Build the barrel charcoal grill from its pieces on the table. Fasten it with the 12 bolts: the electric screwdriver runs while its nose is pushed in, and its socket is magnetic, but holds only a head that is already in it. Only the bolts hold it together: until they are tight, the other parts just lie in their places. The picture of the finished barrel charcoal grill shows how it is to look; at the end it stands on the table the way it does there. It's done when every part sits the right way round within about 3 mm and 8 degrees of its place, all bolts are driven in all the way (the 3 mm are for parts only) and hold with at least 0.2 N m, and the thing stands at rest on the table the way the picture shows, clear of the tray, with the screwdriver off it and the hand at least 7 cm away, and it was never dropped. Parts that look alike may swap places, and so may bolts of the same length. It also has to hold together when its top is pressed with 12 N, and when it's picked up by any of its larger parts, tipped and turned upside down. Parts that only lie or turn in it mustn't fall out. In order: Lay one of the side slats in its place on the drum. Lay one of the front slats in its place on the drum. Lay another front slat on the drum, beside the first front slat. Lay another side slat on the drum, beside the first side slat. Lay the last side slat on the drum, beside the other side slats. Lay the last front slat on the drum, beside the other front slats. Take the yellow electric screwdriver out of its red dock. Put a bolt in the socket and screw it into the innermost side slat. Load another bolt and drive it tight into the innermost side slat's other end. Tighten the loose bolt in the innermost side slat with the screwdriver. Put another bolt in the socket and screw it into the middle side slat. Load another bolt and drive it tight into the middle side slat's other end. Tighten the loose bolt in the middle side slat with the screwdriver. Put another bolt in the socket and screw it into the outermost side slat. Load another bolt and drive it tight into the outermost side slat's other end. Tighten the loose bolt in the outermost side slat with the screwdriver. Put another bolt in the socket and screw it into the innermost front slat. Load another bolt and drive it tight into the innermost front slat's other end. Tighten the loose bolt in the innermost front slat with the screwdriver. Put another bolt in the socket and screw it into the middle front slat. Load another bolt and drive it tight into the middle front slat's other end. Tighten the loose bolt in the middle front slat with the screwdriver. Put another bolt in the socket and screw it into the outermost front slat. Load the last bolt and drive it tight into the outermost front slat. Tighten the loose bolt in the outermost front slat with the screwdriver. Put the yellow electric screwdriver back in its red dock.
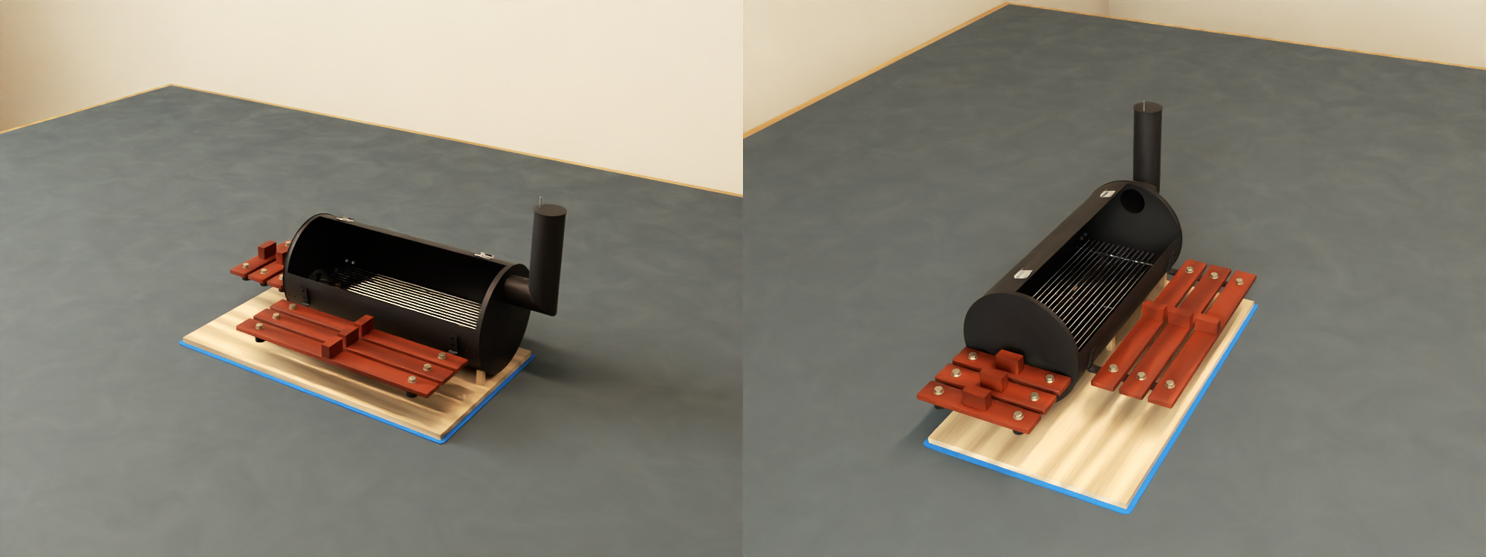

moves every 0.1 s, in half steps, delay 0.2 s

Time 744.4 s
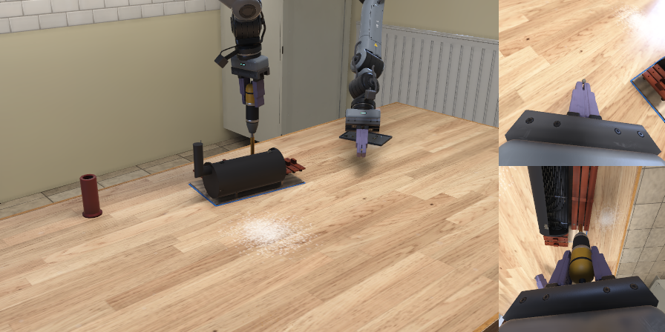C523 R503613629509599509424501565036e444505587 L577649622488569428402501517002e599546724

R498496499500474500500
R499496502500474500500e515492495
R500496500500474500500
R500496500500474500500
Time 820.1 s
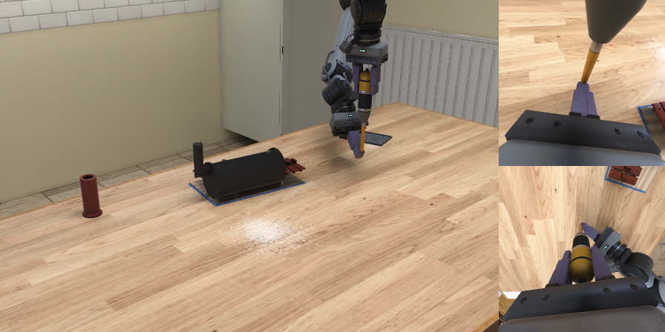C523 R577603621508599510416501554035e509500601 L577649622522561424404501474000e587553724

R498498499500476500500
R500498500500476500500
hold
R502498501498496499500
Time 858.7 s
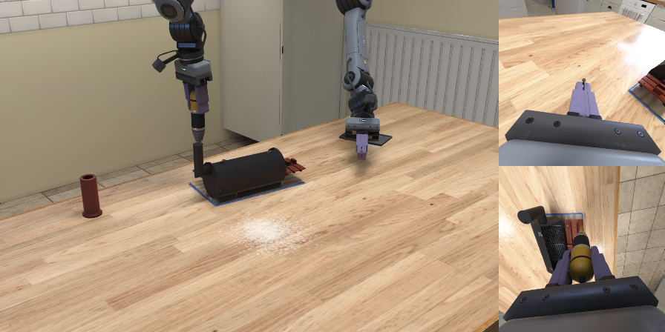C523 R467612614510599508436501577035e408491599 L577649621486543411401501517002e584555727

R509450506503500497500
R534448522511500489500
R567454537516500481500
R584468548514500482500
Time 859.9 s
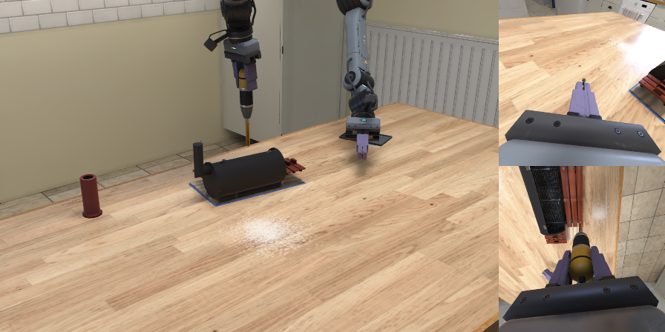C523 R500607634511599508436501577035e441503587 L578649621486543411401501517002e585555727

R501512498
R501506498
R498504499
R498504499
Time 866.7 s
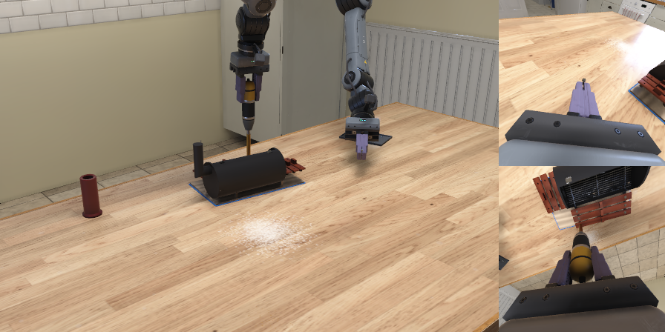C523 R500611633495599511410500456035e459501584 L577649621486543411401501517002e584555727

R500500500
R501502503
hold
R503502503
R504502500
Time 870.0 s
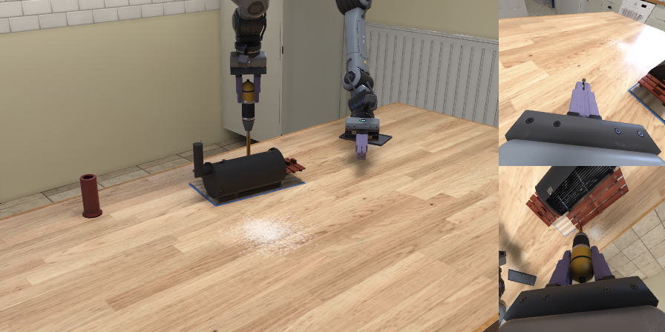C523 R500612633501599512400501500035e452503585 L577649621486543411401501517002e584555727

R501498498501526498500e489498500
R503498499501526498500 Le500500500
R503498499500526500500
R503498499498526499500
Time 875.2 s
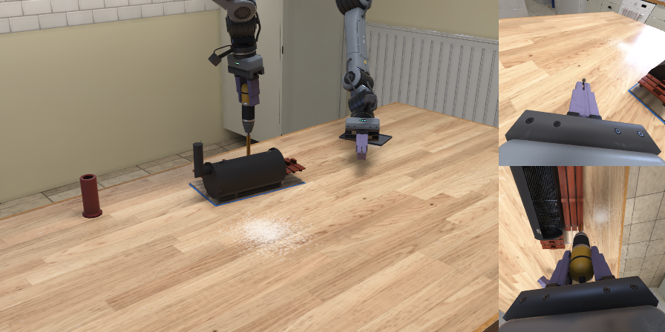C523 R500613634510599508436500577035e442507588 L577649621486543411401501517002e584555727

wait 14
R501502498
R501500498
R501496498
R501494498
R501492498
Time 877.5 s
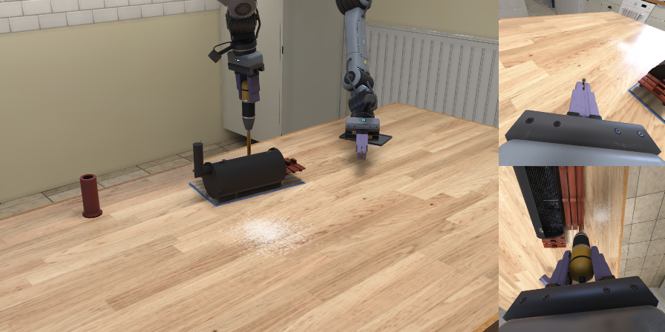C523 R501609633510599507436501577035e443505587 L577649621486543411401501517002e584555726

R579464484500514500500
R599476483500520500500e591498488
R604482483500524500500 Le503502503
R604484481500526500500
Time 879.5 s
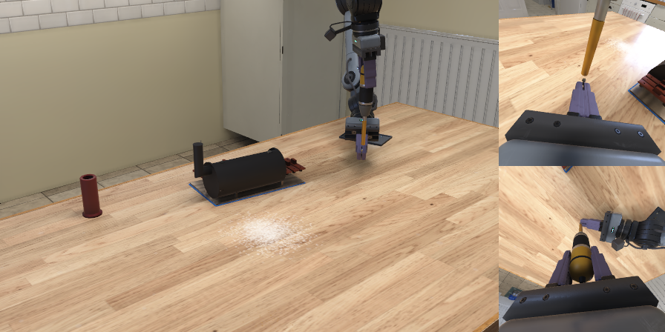C523 R578598621513599500492501600035e505504599 L577649621486543411401501517002e584555727

hold
hold
hold
hold
hold
R500498500
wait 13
R500500500
R498504499
R496508499
R499510497 L500498500
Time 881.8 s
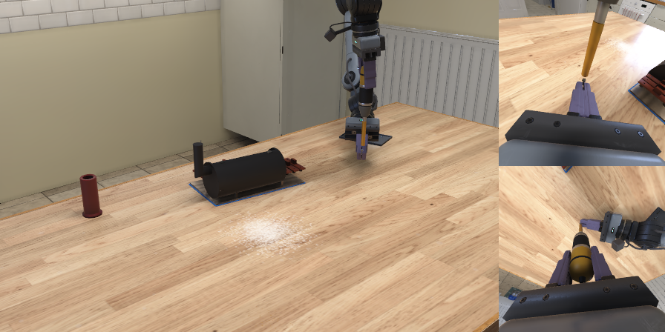C523 R578599621513599500492501600035e505505599 L577649621486543411401501517002e584555727

R501508498
R501504498
R501502498
hold
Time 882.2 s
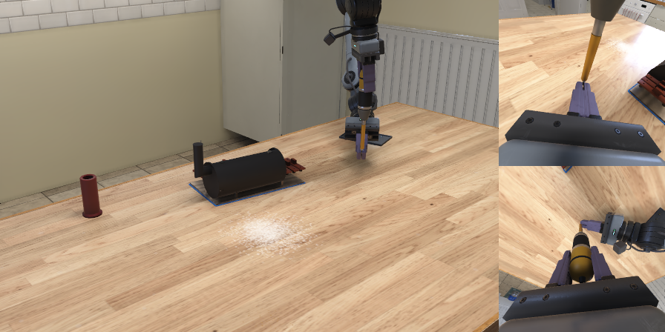C523 R578601621513599500492501600035e504506599 L577649621486543411401501517002e584555727

R500500500
R502500501
hold
R500500500
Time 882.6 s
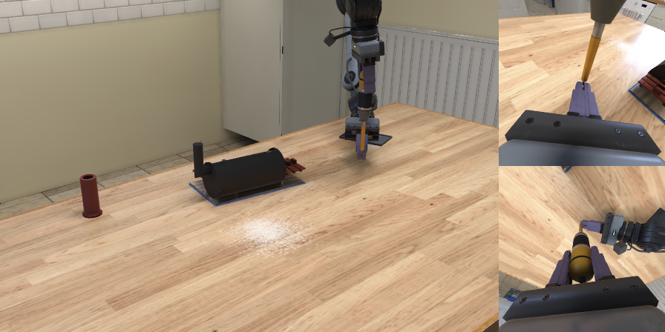C523 R578601621513599501492501600035e505506599 L577649621486543411401501517002e584555727

R497500501500500500500
R496500500
R496500499
R500500496
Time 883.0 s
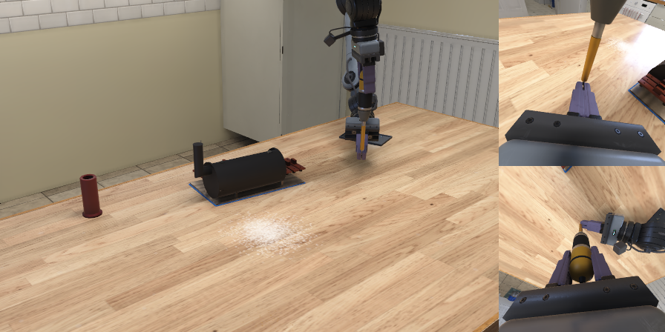C523 R577601621513599500492501600035e504506599 L577649621486543411401501517002e584555727

R502500494
R503500497
R504500500
hold
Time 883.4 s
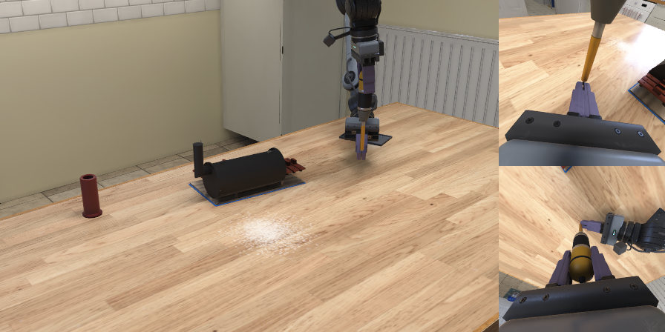C523 R578601620513599501492500600035e504506599 L577649621486543411401501517002e584555727

hold
hold
hold
hold
hold
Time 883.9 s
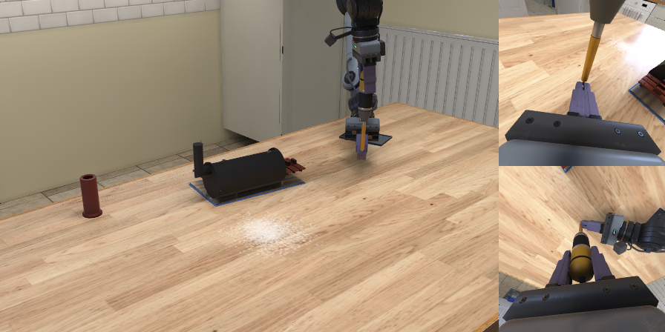C523 R578601621512599501492500600035e505506600 L577649621486543411401501517002e584555727

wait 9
R500500500498492499500
R497502501498482499500
R497502501498476499500e501488496
R498500499500474500500
R500500500500474500500
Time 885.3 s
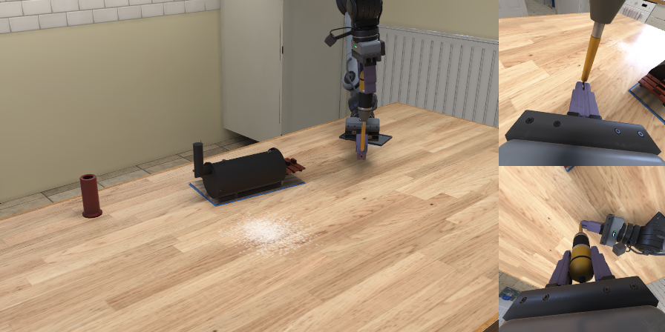C523 R577602621513599502483500599035e505505599 L577650621486543411401501517002e584555727

R499500502498476499500
R499500502499476502500
R500500500499474502500
R502500501500474500500 L503498499498500499500
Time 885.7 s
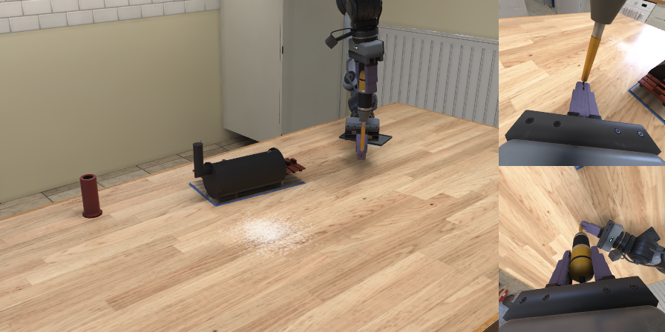C523 R577602621512599504464501593035e506503599 L577649621486543411401501517001e584555727

R500500500500476500500
R500500500500476500500
R500500500500476500500 L500498500
R500500500500476500500
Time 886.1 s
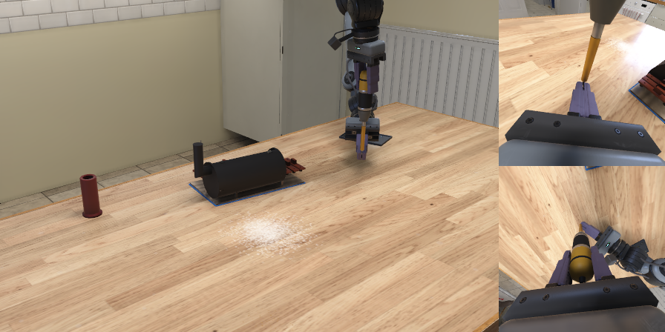C523 R577602621511599507445501583035e507502599 L577649621486543411401502517001e584555727

R500500500499476502500
R500500500500474500500
R500500500498474499500
R500500500498476499500e509486504
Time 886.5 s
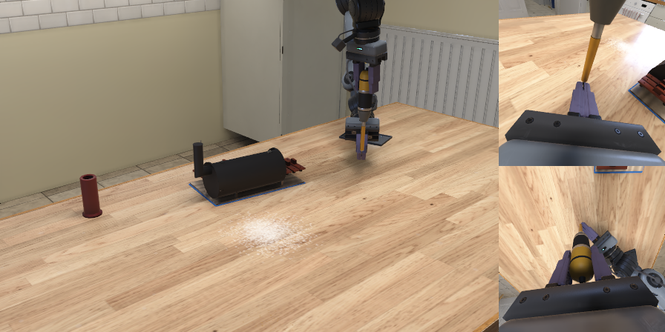C523 R577602621509599508432500573035e508500600 L577649621486543411401502517002e584555727

R500500500500476500500 Le500500500
R501498498500476500500
R500500500498476499500
R500498500498474499500
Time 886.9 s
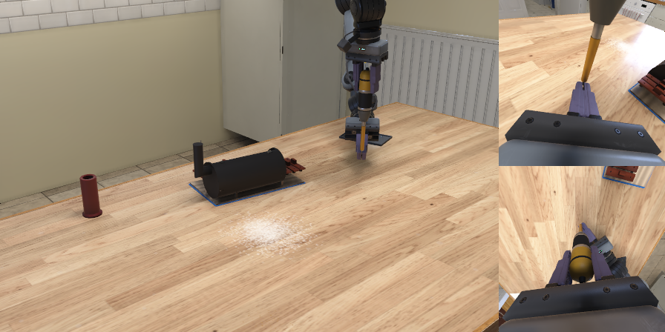C523 R577602620508599510419500559035e510498600 L577649621486543411401502517002e584555727

R500498500500474500500
R500498500500476500500
R500496500498476499500
R501496498499484502500
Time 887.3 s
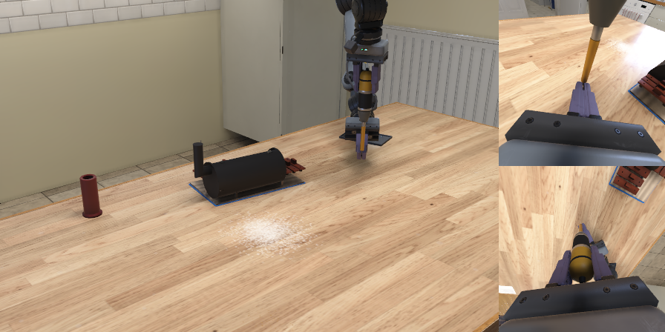C523 R577602621506599511409501542035e511497601 L577649621486542411401502517002e584555727

hold
R500498500498500499500
R498498499498500499500
hold
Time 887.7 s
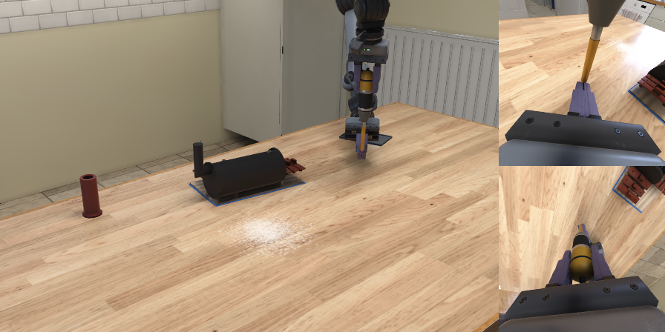C523 R577602620505599512406500533035e512496601 L577649621486542411401502517001e584555727

hold
hold
R500498500
hold
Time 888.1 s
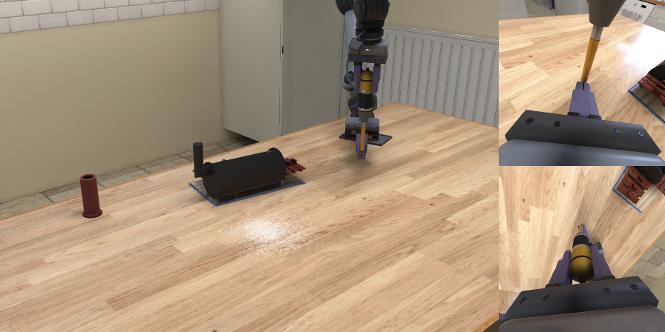C523 R577602620505599512406501533035e512496601 L577649621486542411401502517001e584555727

hold
hold
hold
hold
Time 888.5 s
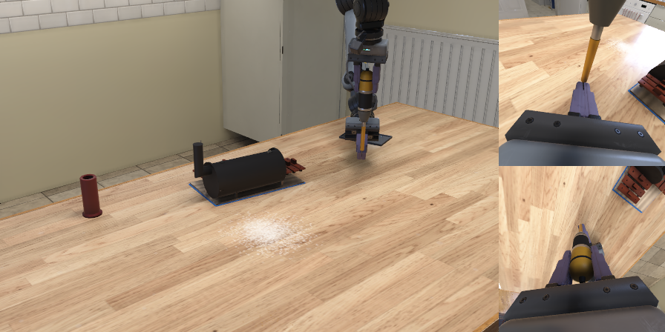C523 R577602620505599512406501533035e512496601 L578649621486542411401502517000e584555727

hold
hold
hold
hold
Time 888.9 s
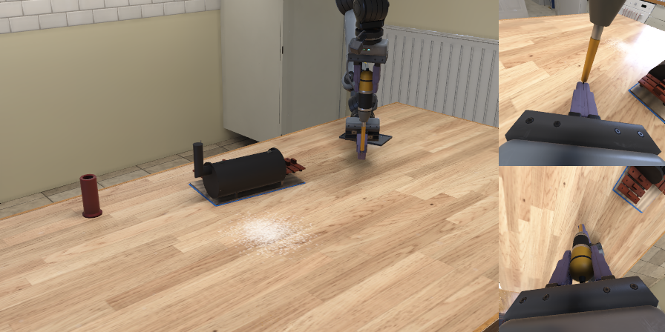C523 R577602620505599512406501533035e512496601 L577649621486542411401502517000e584555727

hold
hold
hold
hold
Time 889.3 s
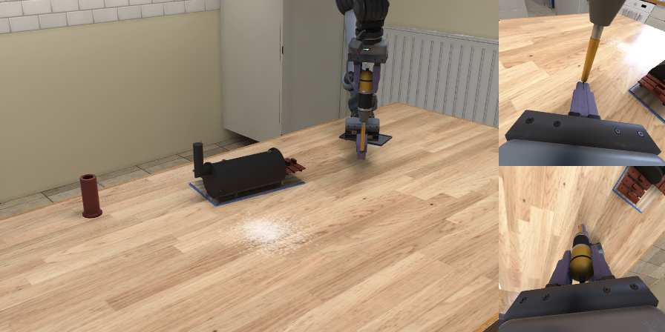C523 R577602620505599511406501533035e512496601 L577649621486543411401502517000e584555727

hold
hold
hold
hold
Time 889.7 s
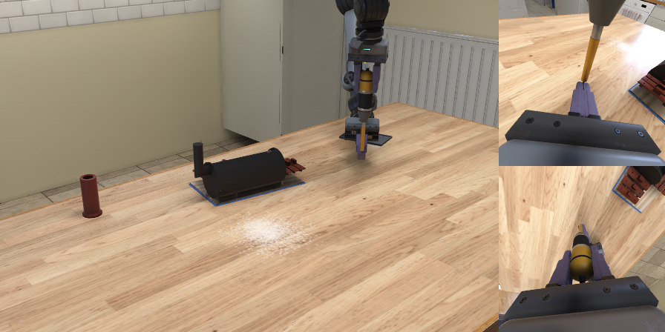C523 R577602620505599511406501533035e512496601 L577649621486543411401502517000e584555727

hold
hold
hold
hold
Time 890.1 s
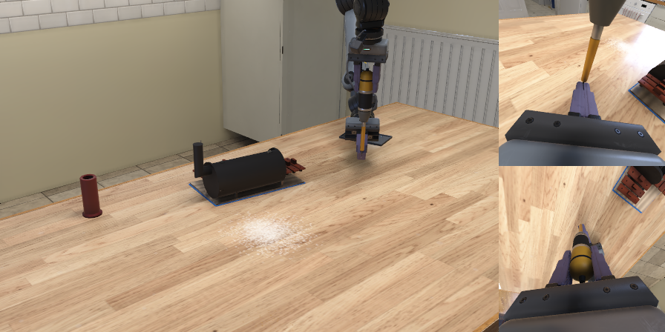C523 R577602620504599511406500533035e512496602 L577649621486543411401502517000e584555727

R500502500
R500500500
hold
R500500500
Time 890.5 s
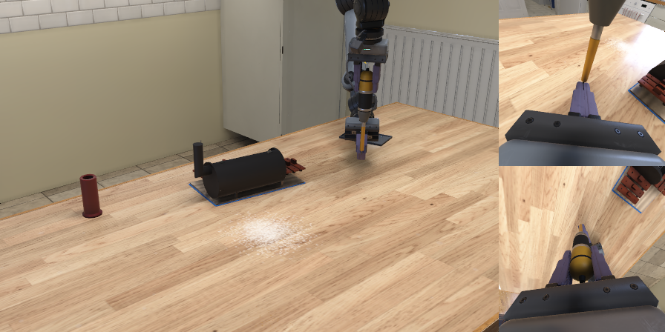C523 R577602620504599511406500533035e512496601 L577650621486543411401502517000e584555727

hold
hold
R500500500
hold
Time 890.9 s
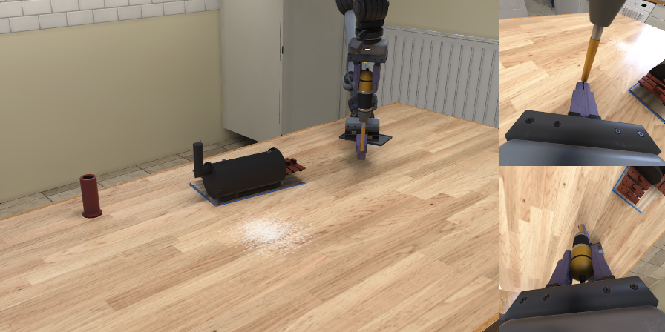C523 R577602621505599511406501533035e512496601 L577649621486543411401502517000e584555727

R503502499
R500500500
hold
hold
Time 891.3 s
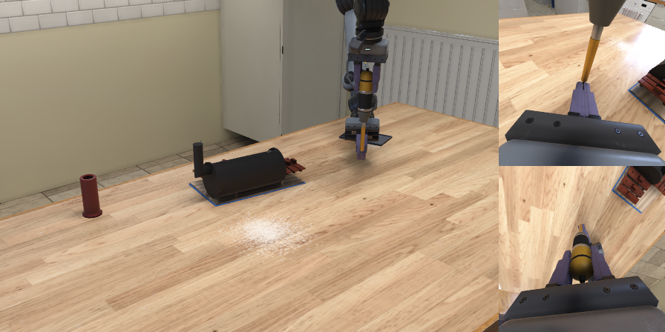C523 R577602620504599511406500533035e512496602 L577649621486543411401502517001e584555727

hold
hold
hold
hold
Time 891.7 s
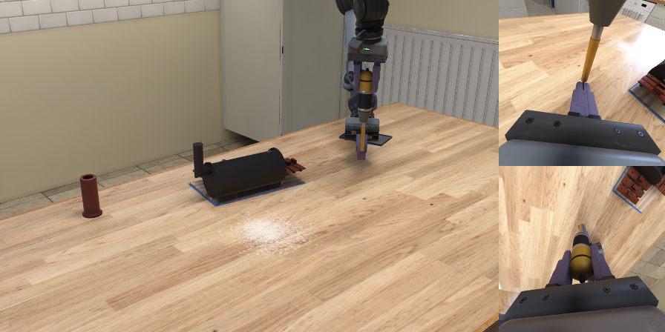C523 R577601620505599511406501533035e512496601 L577649621486543411401502517000e584555727

hold
hold
hold
hold
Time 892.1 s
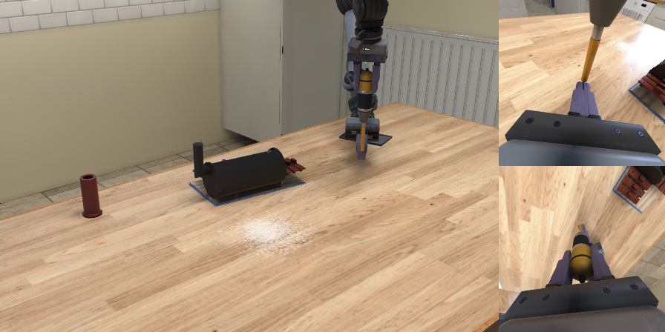C523 R577601620505599511406501533035e512496601 L577649621486543411401502517000e584555727

hold
hold
hold
hold
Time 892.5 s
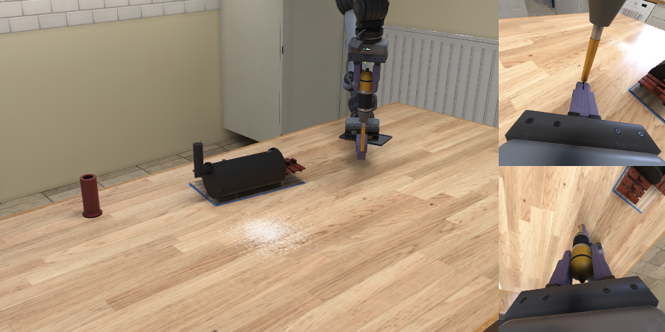C523 R577601620505599511406501533035e512496601 L578649621486543411401502517001e584555727

hold
hold
hold
hold
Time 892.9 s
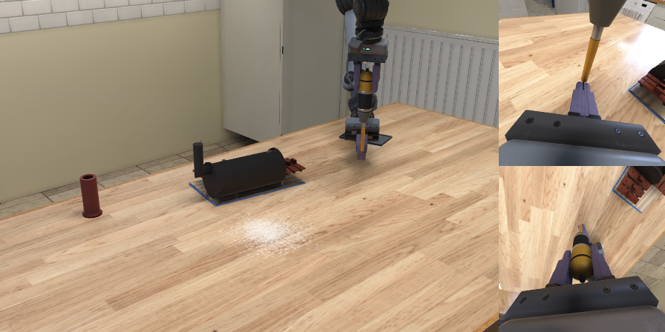C523 R577601620505599511406501533035e512496601 L577650621485543411401502517000e584555727

hold
hold
hold
hold
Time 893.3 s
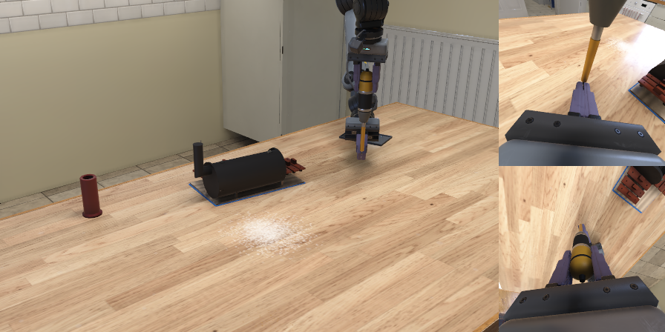C523 R577601620505599511406501533035e512496601 L577649621486543411401502517000e584555727

hold
hold
hold
hold
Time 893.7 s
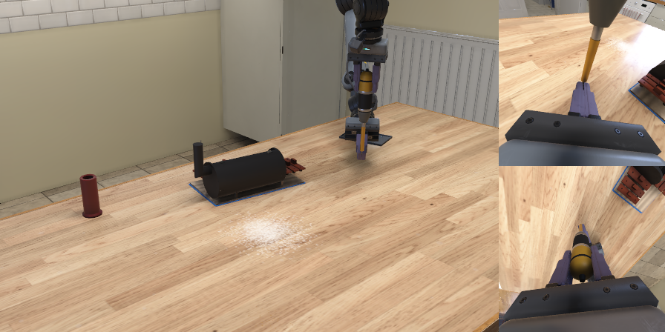C523 R577601620505599511406501533035e512496601 L577649621486543411401502517000e584555727

hold
hold
hold
hold
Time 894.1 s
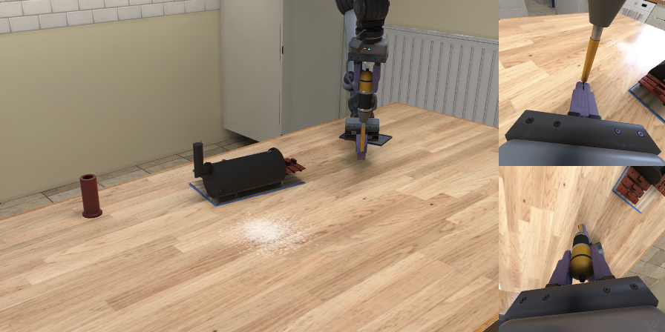C523 R577601620505599511406501533035e512496601 L577650621486543411401502517001e584555727

R502500501502504501500
R502500501500510500500
R502502501500522500500
R500502500502532501500
